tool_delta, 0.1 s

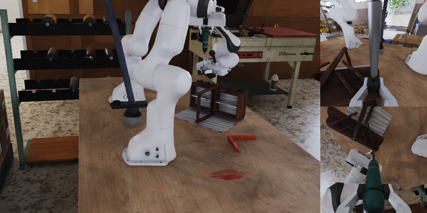R 258 240 1859, 1 100 0, -98 1 20, 31. L 267 462 1866, -73 13 -67, -67 0 74, 2. Camera 674, 1 34 94, 100 -3 0

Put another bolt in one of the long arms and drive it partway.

R500500504500500518470 L500500500500500500498
